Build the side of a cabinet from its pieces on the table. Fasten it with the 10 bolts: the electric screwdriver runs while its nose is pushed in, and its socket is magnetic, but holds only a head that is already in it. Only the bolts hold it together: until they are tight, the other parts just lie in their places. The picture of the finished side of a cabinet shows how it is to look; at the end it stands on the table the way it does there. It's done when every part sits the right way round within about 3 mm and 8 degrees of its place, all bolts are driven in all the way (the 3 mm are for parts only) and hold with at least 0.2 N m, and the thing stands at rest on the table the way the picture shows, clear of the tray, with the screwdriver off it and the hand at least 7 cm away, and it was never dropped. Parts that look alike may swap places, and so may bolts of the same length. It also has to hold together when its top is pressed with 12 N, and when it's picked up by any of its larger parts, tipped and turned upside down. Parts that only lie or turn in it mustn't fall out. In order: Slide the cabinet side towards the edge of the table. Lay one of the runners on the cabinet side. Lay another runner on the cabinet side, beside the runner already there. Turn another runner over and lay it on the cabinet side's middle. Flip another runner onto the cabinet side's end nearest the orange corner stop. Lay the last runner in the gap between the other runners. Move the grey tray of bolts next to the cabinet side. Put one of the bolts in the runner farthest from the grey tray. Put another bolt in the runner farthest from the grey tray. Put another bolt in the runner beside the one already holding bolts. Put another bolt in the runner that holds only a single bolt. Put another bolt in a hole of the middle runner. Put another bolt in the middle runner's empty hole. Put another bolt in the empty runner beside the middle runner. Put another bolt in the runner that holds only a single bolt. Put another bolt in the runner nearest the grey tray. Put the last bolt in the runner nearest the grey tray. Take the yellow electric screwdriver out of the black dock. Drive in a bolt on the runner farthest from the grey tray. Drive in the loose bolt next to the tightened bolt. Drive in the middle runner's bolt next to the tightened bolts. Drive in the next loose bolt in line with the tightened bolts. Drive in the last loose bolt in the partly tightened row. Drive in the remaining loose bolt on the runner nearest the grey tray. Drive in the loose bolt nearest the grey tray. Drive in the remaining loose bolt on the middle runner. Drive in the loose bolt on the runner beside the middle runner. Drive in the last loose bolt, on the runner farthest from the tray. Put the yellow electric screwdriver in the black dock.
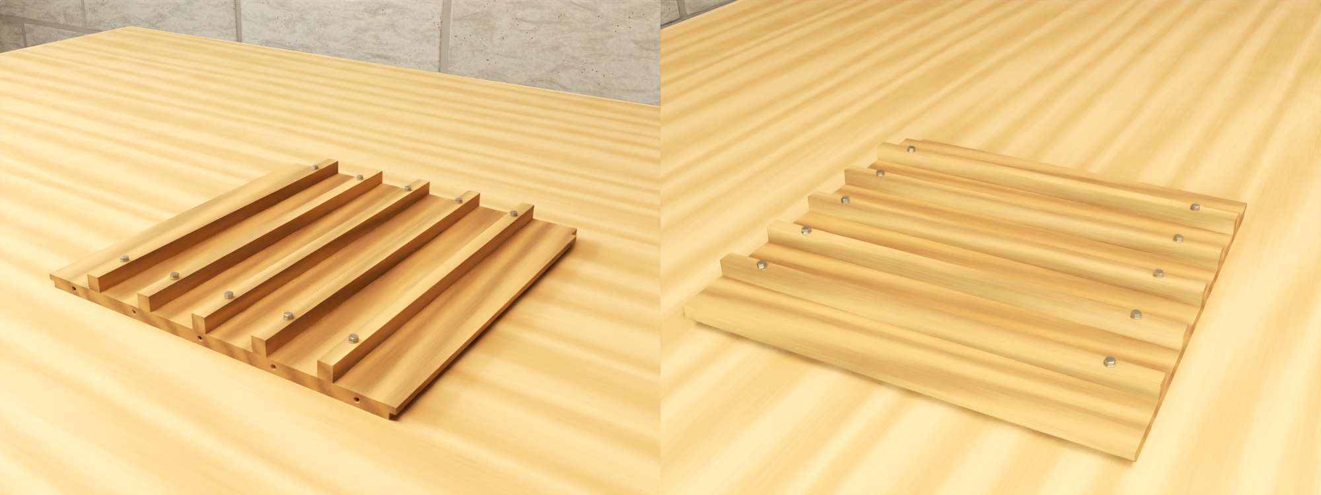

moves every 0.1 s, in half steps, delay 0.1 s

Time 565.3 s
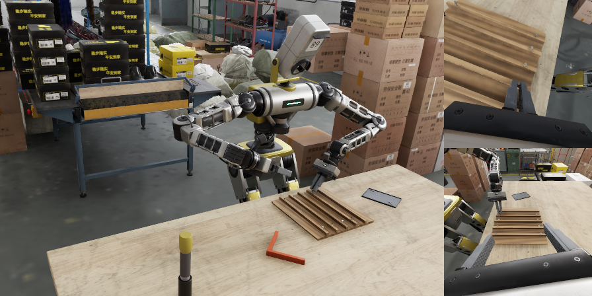C523 R562665591577546544557480420100e473640622 L610717652449575457437501577006e691663723

hold
hold
hold
hold
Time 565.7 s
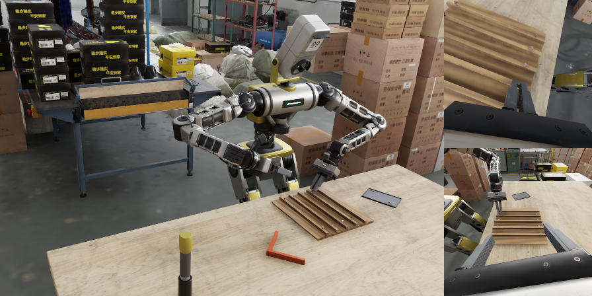C523 R562665591577546544557480420100e473640622 L610717652449575457437501577006e691663723

hold
hold
hold
hold
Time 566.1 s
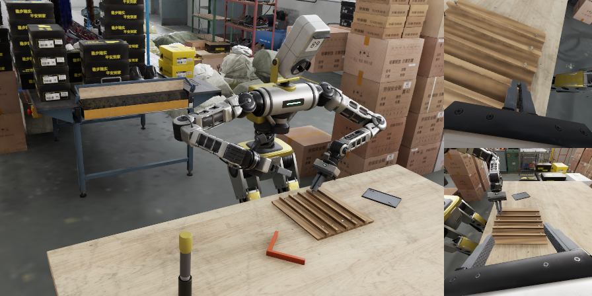C523 R562665591577546544557480420100e473640622 L610717652449575457437501577006e691663723

hold
hold
hold
hold
